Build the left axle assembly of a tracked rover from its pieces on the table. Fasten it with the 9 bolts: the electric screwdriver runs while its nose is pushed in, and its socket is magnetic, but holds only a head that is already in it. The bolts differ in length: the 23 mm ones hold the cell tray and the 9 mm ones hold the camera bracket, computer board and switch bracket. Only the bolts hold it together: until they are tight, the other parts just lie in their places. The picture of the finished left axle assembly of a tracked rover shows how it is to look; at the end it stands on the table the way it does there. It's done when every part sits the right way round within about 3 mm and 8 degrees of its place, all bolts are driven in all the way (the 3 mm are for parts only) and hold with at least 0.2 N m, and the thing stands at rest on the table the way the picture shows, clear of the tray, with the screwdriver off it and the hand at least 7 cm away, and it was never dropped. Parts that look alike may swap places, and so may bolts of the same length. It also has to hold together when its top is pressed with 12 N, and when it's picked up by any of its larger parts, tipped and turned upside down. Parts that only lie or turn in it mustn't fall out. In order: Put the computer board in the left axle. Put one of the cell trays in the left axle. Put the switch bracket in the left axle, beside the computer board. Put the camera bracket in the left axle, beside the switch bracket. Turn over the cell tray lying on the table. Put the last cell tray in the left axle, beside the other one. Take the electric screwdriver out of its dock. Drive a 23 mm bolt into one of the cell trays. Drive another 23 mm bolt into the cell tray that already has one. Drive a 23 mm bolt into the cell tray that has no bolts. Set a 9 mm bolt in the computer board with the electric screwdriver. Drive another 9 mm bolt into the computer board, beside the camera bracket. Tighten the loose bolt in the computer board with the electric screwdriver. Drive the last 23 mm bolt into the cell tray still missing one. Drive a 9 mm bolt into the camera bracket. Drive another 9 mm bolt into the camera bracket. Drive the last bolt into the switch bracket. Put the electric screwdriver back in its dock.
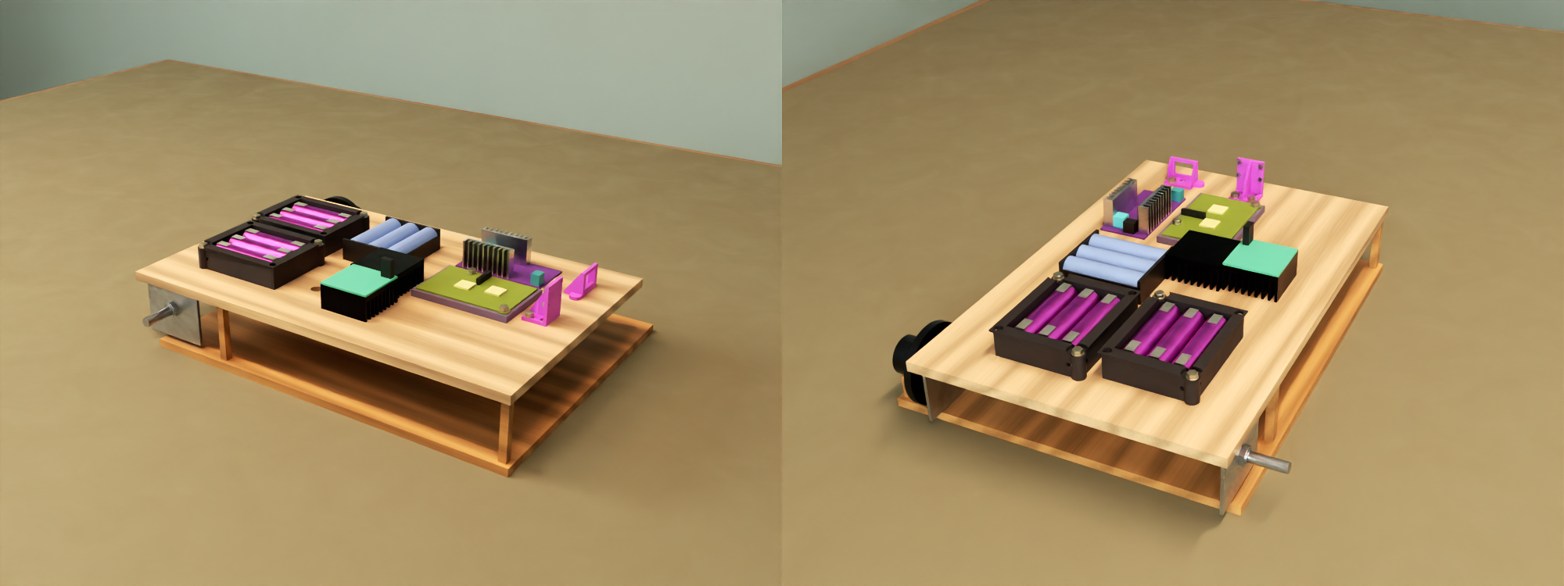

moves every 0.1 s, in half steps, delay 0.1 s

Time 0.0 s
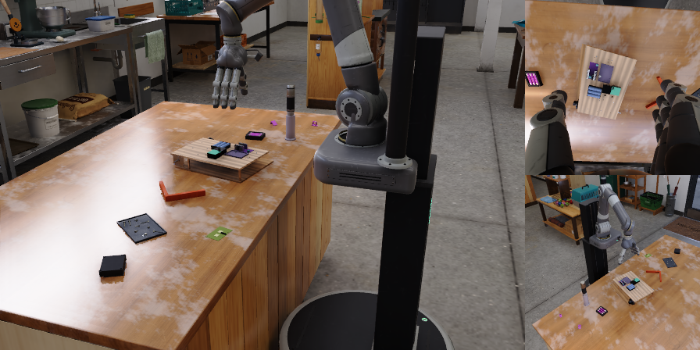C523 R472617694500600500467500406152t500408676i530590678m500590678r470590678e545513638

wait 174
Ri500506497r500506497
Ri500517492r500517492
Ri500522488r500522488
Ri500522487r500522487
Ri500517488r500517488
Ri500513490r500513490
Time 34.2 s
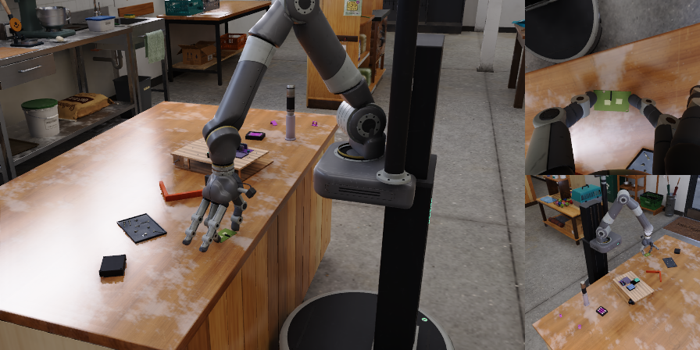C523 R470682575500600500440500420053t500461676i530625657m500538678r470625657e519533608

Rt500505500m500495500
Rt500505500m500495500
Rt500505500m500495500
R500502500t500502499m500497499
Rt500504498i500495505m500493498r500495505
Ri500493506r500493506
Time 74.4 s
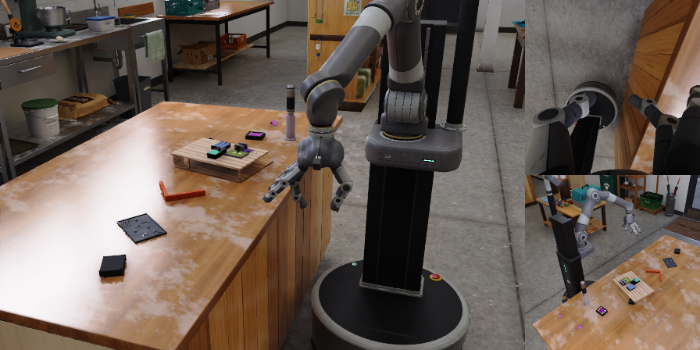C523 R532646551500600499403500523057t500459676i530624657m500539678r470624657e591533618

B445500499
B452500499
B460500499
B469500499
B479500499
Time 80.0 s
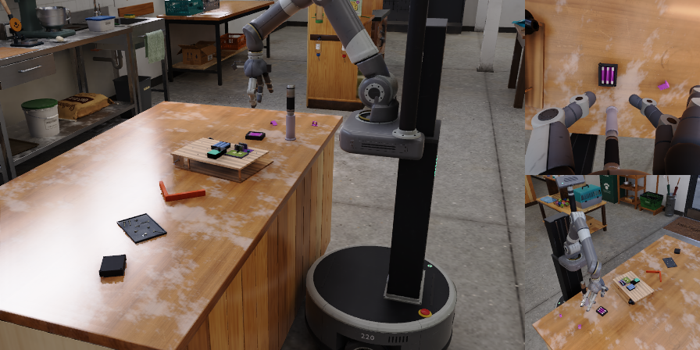C523 R489647792500600500527500596057t500459676i530624657m500539678r470624657e553533731

R485498477500494500500
R489500484
R496500492
hold
R500500500
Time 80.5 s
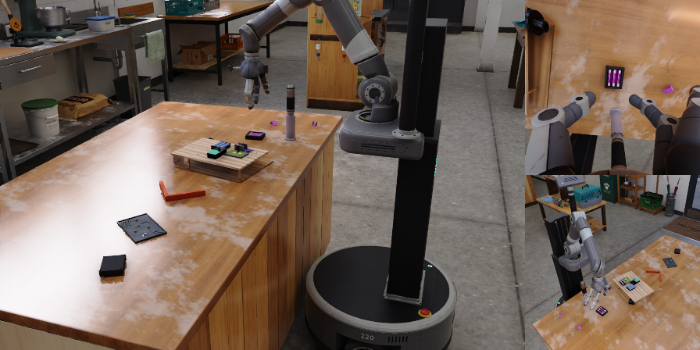C523 R486647788500600500524500597057t500459676i530624657m500539678r470624657e553533729

hold
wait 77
R496506500t500498500m500501500
R488518503
R478538509500502500500t500495500m500505500
R469564516
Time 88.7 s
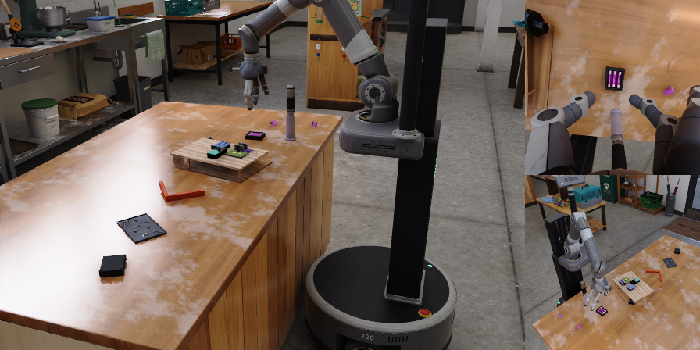C523 R485648788500600500524500597059t500458676i530624657m500540678r470624657e551534730

R459582518500504500500t500494500m500506500
R455588520t500493500m500507500
R457580520500502502500
R469558516500502502500
R480534509m500501500
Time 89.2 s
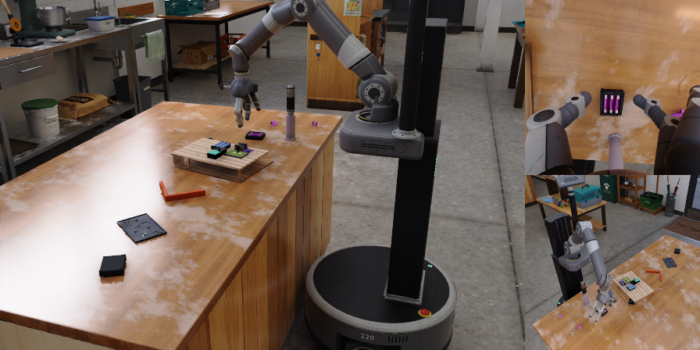C523 R474669793501600499527500596075t500450676i530624657m500548678r470624657e536548737

R492514504
R498502500500502502500
hold
hold
hold
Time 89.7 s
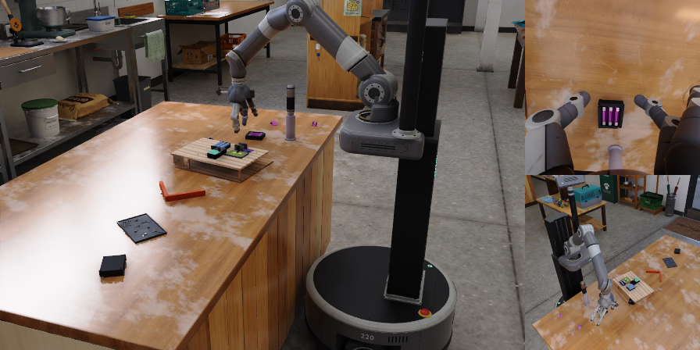C523 R472674794500600499528501596077t500449676i530624657m500549678r470624657e534551739

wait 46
R502500500
R512504497
R528508493
R551514486
R573520480
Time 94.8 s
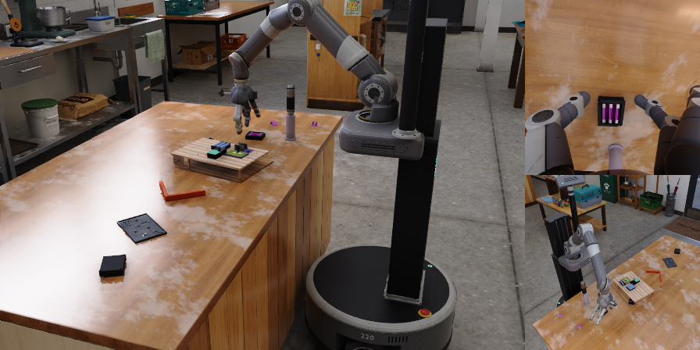C523 R476675793500600499528501596077t500449676i530624657m500549678r470624657e535550738

R563524483
R538526490
R516522495
R506514498500500500500
R500506500
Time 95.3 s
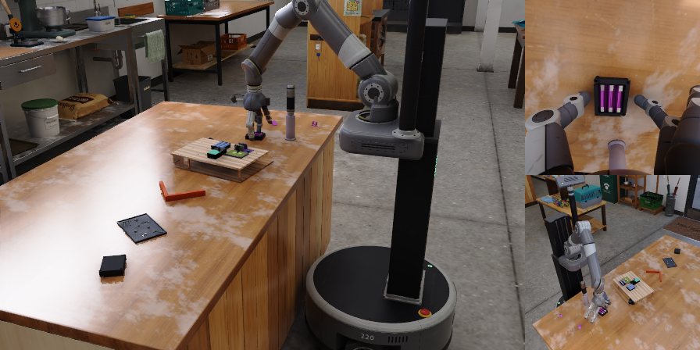C523 R488681790499600499528501596077t500449676i530624657m500549678r470624657e539545738

hold
hold
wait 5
Rt500503500m500497500
Rt500505500m500495500
Rt500505500m500495500
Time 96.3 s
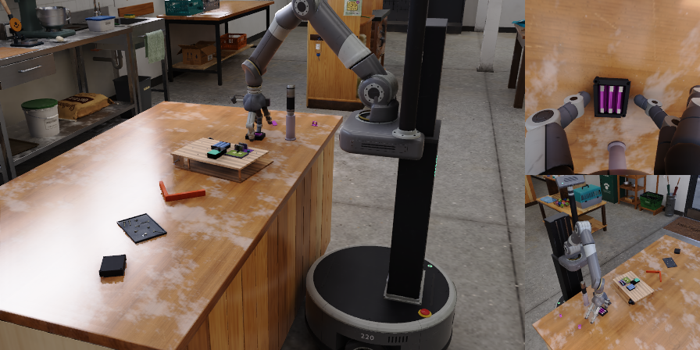C523 R487682790499600500528501596075t500450676i530624657m500548678r470624657e539546738

Rt500505500m500495500
Rt500505500m500495500
Rt500505500m500495500
Rt500505500m500495500
Rt500505500m500495500
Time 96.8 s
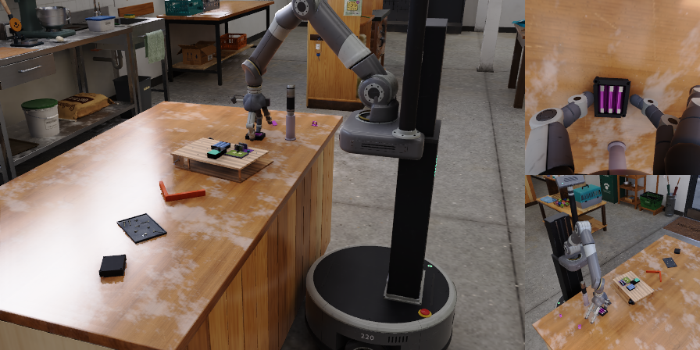C523 R487682790499600500528501596061t500456676i530624657m500541678r470624657e539546738

Rt500499500m500495500
Rm500495500
Rm500495500
Rt500502500m500499500
Rt500506499i500497503m500495499r500497503
Rt500508499i500493506m500493498r500493506
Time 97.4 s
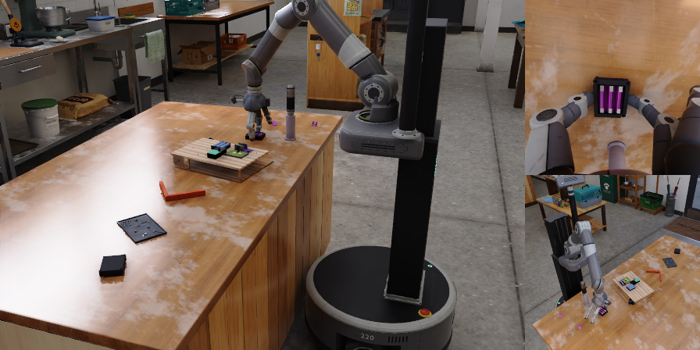C523 R487682790499600500528501596056t500456676i530624657m500535678r470624657e539546738

Ri500493506r500493506
Rt500507499i500492506m500492498r500492506
Ri500492506r500492506
Ri500492506r500492506
Ri500492505r500492505
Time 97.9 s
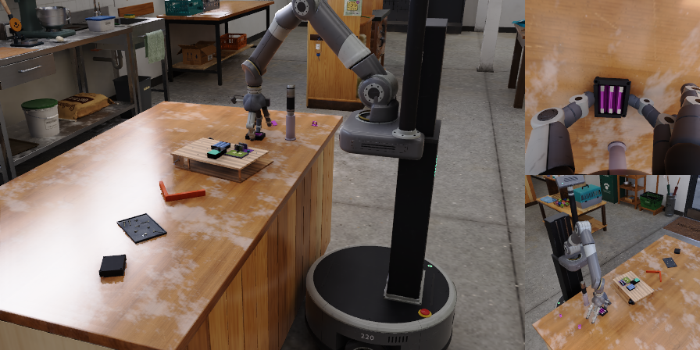C523 R487682790499600500528501596053t500458676i530614665m500535678r470614665e539546738

Ri500492505r500492505
Ri500494504r500494504
Ri500493504r500493504
Ri500495502r500495502
Ri500498501r500498501
